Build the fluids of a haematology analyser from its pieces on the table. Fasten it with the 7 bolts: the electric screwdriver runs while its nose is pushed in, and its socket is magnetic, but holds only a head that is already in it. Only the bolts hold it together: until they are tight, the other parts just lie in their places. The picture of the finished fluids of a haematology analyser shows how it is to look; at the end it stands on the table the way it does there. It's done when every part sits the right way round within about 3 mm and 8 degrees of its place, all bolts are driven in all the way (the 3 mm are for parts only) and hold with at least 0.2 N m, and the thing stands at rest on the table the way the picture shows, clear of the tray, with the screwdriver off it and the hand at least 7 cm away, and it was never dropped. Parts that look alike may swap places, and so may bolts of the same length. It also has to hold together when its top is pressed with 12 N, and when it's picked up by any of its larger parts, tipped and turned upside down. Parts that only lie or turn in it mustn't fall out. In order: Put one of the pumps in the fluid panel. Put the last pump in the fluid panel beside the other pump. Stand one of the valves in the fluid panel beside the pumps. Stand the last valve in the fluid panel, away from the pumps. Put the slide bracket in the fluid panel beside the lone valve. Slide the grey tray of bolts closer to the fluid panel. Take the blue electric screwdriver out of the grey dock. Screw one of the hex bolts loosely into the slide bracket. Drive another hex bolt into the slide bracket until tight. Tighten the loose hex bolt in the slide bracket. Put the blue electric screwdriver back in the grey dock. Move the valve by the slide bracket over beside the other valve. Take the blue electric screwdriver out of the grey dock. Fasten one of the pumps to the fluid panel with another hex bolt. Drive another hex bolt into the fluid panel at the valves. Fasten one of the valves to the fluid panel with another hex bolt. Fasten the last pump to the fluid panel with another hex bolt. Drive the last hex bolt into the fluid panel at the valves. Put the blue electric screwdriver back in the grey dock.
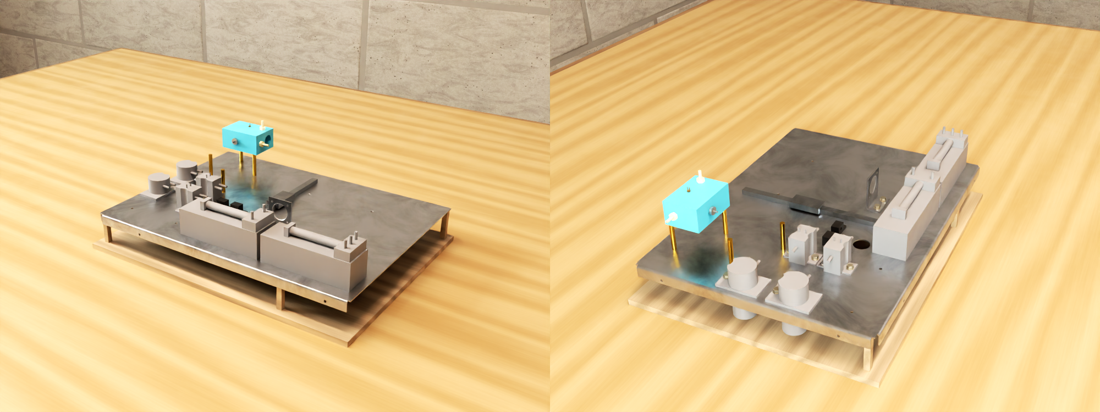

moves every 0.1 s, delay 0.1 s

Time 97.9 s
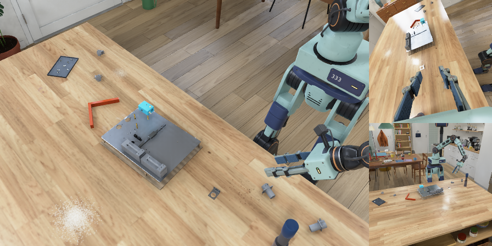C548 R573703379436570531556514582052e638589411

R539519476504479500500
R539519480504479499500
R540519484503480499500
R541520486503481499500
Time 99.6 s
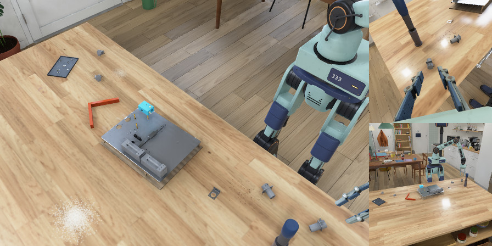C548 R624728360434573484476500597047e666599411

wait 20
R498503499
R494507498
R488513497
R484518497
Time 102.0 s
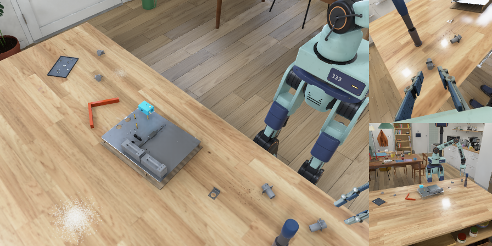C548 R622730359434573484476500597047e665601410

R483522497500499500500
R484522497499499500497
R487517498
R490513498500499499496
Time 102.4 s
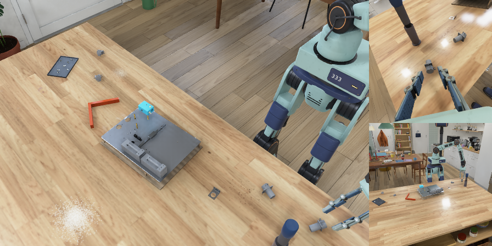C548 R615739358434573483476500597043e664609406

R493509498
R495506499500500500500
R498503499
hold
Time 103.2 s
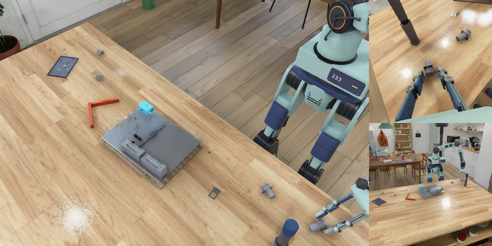C548 R612742357434573483476500597032e663611405

hold
hold
hold
hold
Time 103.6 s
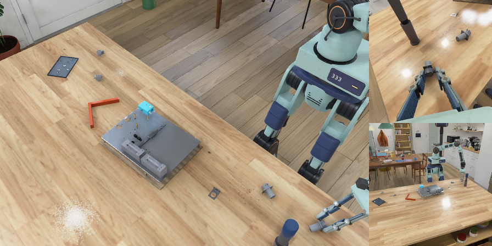C548 R612742357434573483476500597031e663611405

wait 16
R500499500
R500496500
R500491500
R500485500
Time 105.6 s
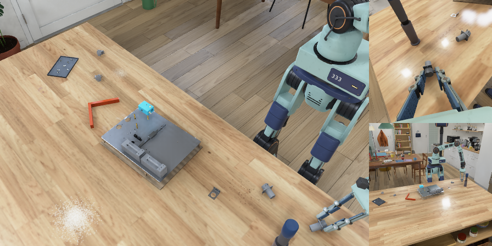C548 R613741357434573483475500597031e663610405

R500479501
R500472501
R500471501
R499474501
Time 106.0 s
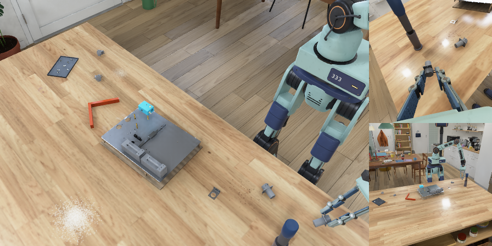C548 R613730357434573483475500597031e661600409

R499479500
R500486499
R500493499
R500497500
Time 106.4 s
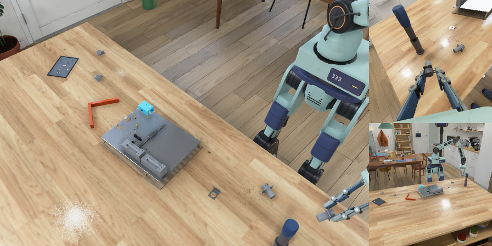C548 R613723357434573483475500597031e659595411

hold
hold
hold
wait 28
B499497500
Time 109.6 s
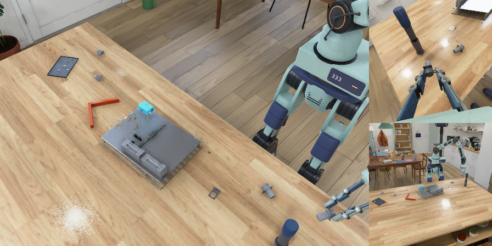C548 R613723357434573483475500597031e660595411

B497491500
B495485500
B494479500
B492475500
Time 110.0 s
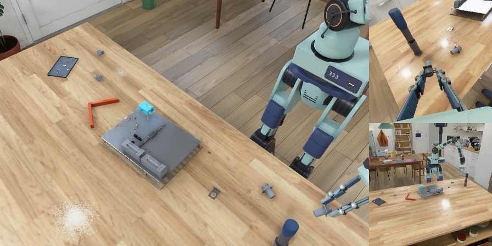C548 R610723363434573483475500597031e657595417

B491471501
B490468501
B489466500
B489465500
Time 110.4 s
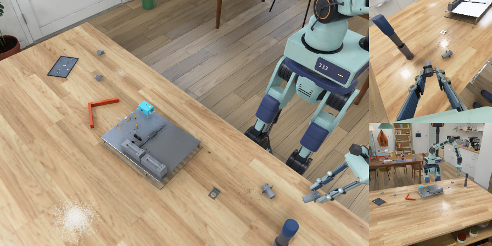C548 R603723376434573483475500597031e650595430

B489465500
B490468501
B490470501
B492474500
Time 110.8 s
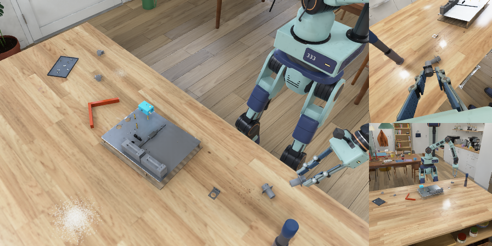C548 R597723389434573483475500597031e644595443

B493479500
B495485500
R500500499 B497490500
hold
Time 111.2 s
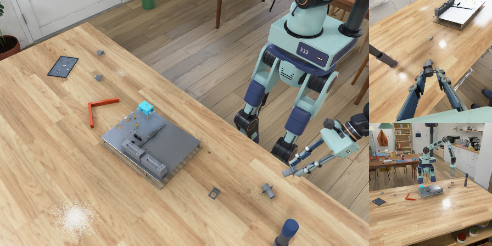C548 R593723396434573483475500597031e640595450

hold
hold
hold
hold
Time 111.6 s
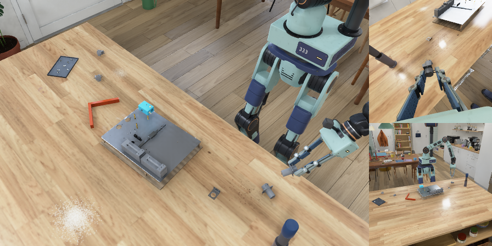C548 R593723396434573483475500597031e640595450

hold
hold
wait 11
R498498501500501499500
R496494502500503499500
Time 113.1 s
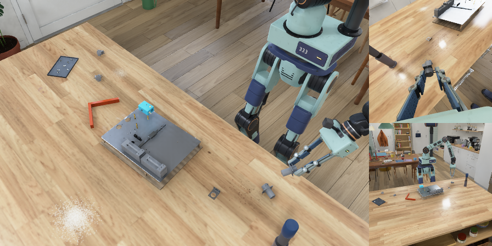C548 R593722396434574483476500597031e639594450

R491488504499508497500
R486481506499512495500
R478477511499516493500
R470477516498521491500
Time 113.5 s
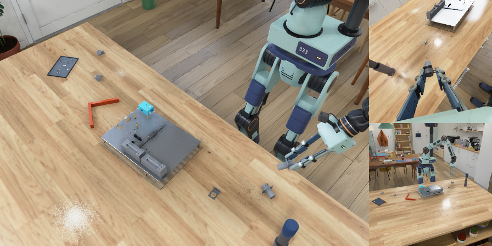C548 R587715399437578493492503600031e631587452

R464478517497523490500
R461478517496522490500
R460480519496521491500
R458483521496521491500
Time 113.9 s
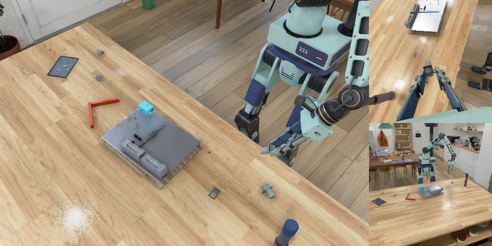C548 R570705407450586507526507596031e613578458

R457487519495520492500
R457488517494519493500
R458489518494518493500
R458490520494517493500
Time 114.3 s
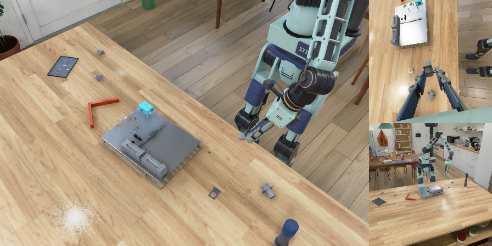C548 R551700415464592513554510584031e598574464

R459491520494517494500
R458491520494517494500
R458493520493516494500
R455496521492516495500
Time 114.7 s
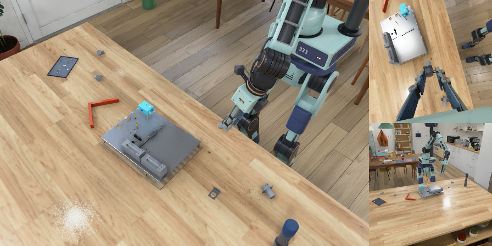C548 R533696423476597511574511566031e585572472

R454497522492516496500
R455496521492516496500
R456496519492516496500
R457497519492516496500
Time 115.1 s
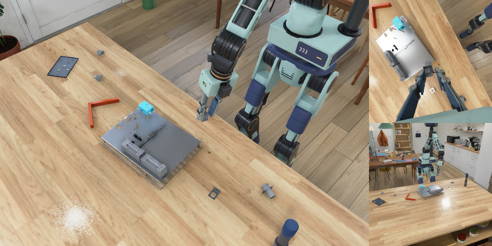C548 R513695432485599504589512544031e572573479

R457499519492516497500
R457501519491516497500
R456503519490517498500
R455502518490517498500
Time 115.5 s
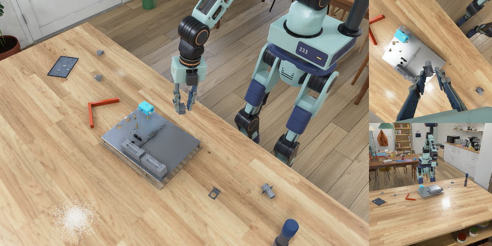C548 R494695440490599494598511519031e561577487

R455503518490517499500
R455505520489518499500
R456507520489518500500
R456508519489519500500
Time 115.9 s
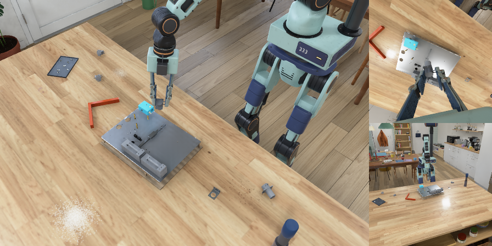C548 R477697447490598483599509494031e552582493

R457511518488520501500
R457513517487521502500e481518517
R457517517487522503500
R459520517487523504500
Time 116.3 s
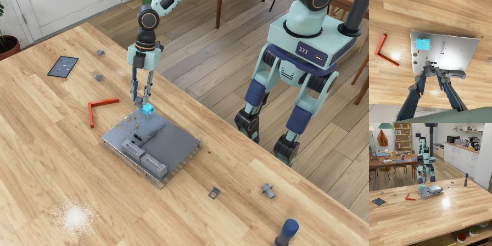C548 R455703455480593468591505459031e540593503

R467524514488521504500
R477527510490517504500
R488527505494511503500
R497525502
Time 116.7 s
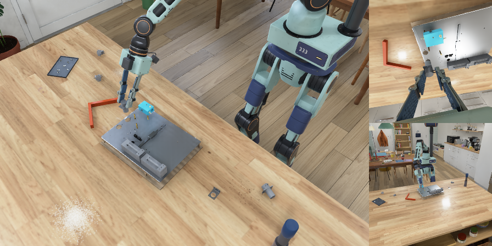C548 R444714460467587462577501437031e534601509

R500519500
R501513499
R500507500
hold
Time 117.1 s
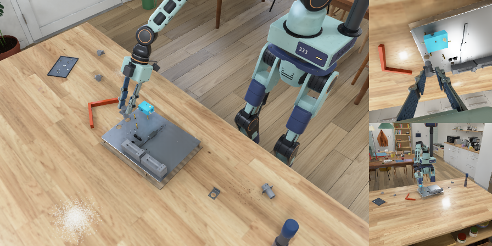C548 R444720460467586462577502436031e532604510

hold
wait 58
R500500500500500499500
R500501501499500498500
R500503502498500497500
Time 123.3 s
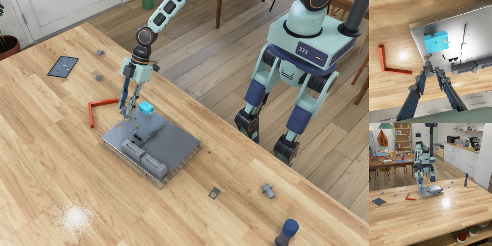C548 R444720460468587462577501436031e532605510

R499504502497500497500
R499504502496500496500
R500505502496500495500
R499505503496500496500
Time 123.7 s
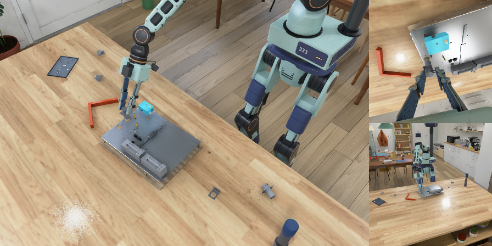C548 R444722461473586458577493436031e530609513

R498505503496500496500
R499505502497500496500
R499505502497500496500
R499505501498500497500
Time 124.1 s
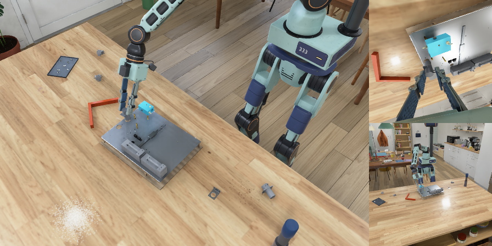C548 R443724462478586454576485437031e528615515

R499504501
R500504500
R499503500
R498502501
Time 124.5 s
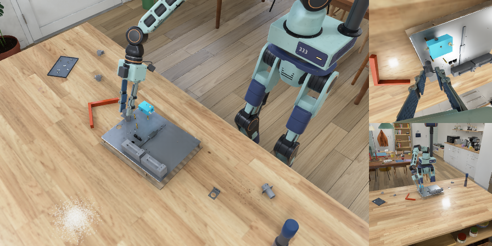C548 R443726463480586452576483437031e527617515

R498502501
hold
R498501501
hold
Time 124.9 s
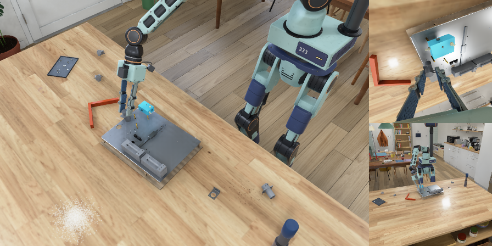C548 R442727463480586452576483437031e527618515

R498501501501500501500
R499501500502500503500
R500501500503500504500
R500501500503500504500
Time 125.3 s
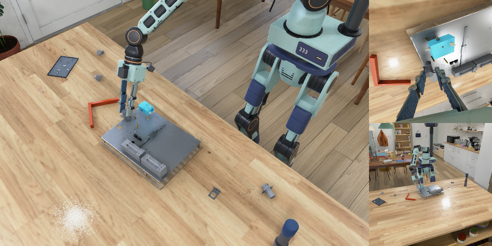C548 R443727463479586454576485437031e527616515

R500501500503500504500
R500501499503501504500
R500502499504501505500
R500503498504500505500
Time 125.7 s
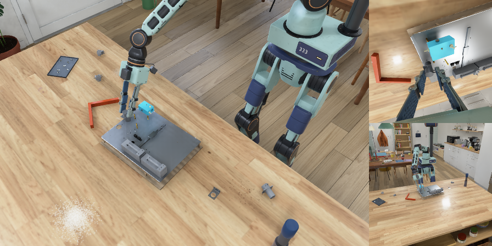C548 R443727462474587458577492436031e529612512

R501504498504500505500
R501504498504500505500
R501504499
R500505500
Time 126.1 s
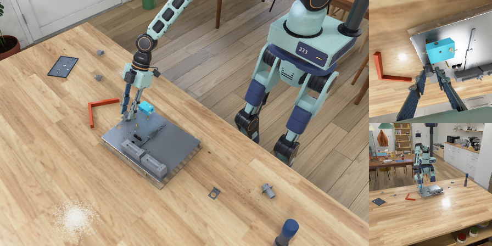C548 R444729461467587463577501436031e530610510

R500506501
R500505500
R500505500
R500506500
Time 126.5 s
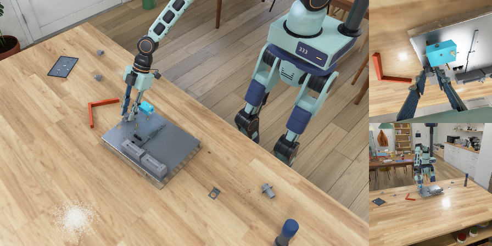C548 R444731461468587463577501436031e529612510

R500505500
R500504500
R500504500
R500503500
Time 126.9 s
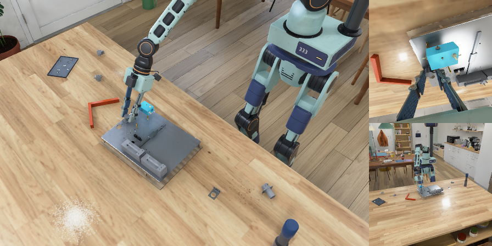C548 R444733461468587463577501436031e529614510

R500502500
R500503500
hold
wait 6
R500503500500500500514
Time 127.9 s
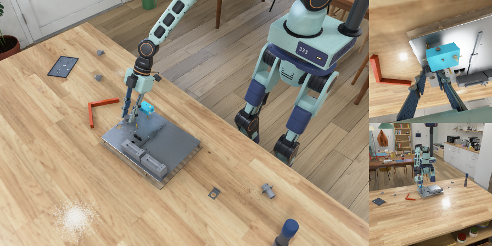C548 R444734461467587463577501436031e529614510

R500503500500500500507
hold
hold
hold
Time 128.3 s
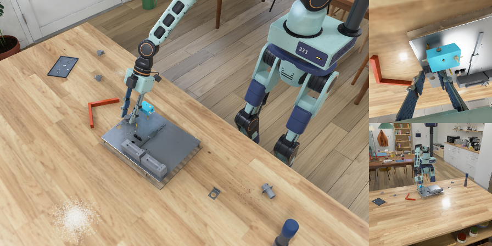C548 R444734461467587463577501436038e529614510

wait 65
R501501500
R502498501
R503493502
R504484505
R507477506500500499500
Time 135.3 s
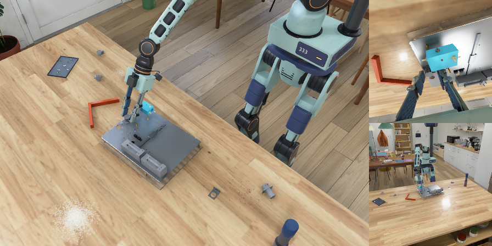C548 R446731462467587463577502436038e530610512

R511469504498502496500
R516463500496505492500
R520461493494508486500
R524463487493510481500
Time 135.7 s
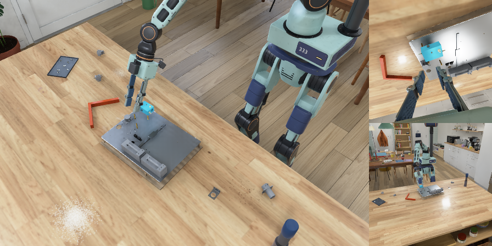C548 R452716462475588460572489431038e535598512

R530467482492511479500
R535472481492512478500
R538477480493513478500
R540482479494512478500
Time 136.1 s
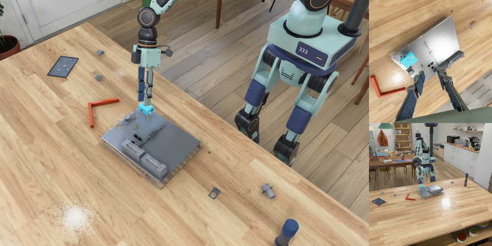C548 R467703455494588453550461422038e540591510

R542487478495512479500
R543490478495512479500e508491492
R544492477496511480500
R544495476497511480500
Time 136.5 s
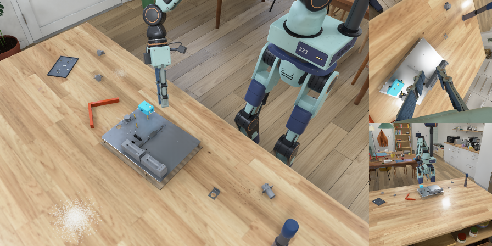C548 R486698445512584446521445419038e543586506

R543498477497511481500
R543501477497511481500
R543503477498511481500
R543505477499511482500
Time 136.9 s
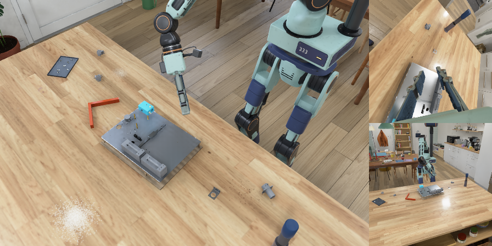C548 R503698436523577441494441420038e545584505

R543507478500511482500
R542509478500511482500
R541512478500511482500
R541514478500511482500
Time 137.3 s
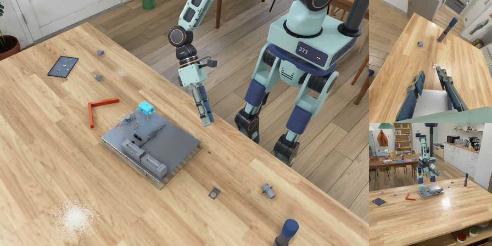C548 R524702426534569436461448424038e546585501

R540516478500511483500
R539517478501511483500
R537521479502511482500
R536524478501512482500
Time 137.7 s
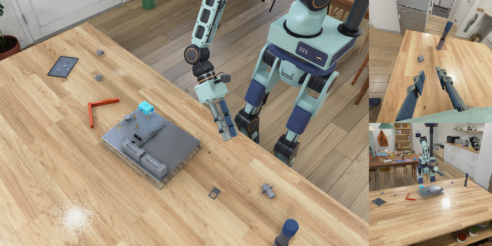C548 R541710416540560431436463432038e542592498

R535528480502512482500
R534531483502512482500
R529533486502512484500
R524535489502511485500
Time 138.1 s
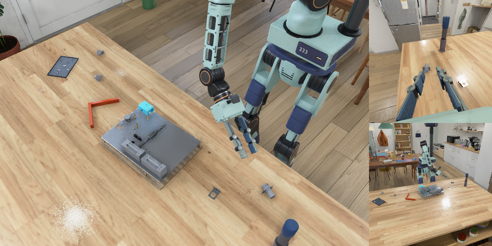C548 R556723408542551425418485445038e536607494

R518532492502509488500
R512527494501507491500
R508520497501504495500
R504512498501502497500
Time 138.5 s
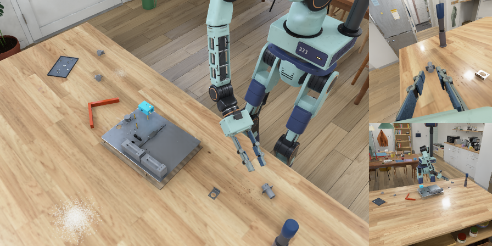C548 R562735405541547422412499453038e532621493

R502505499
hold
hold
hold
hold
